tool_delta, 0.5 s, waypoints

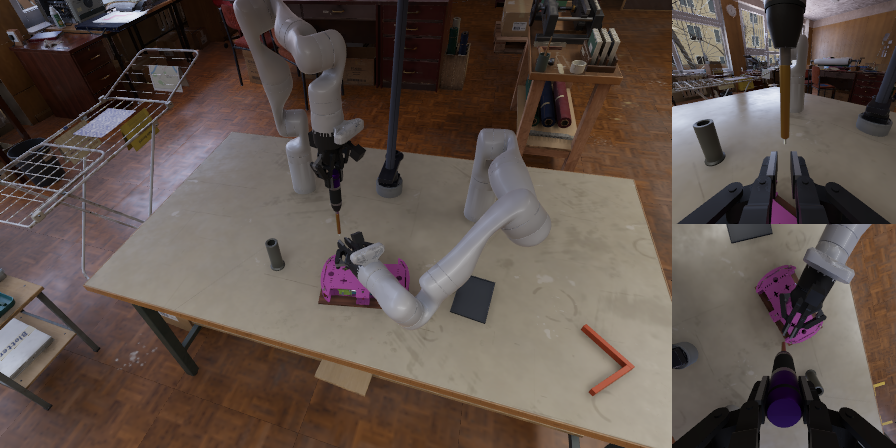R -53 592 786, 1 100 -1, -62 0 -79, 31. L -35 809 747, -43 23 87, 90 0 44, 14. Camera 1712, -6 69 72, 100 8 0

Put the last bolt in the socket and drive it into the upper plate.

R570464517500500500484 L495571427500500500526
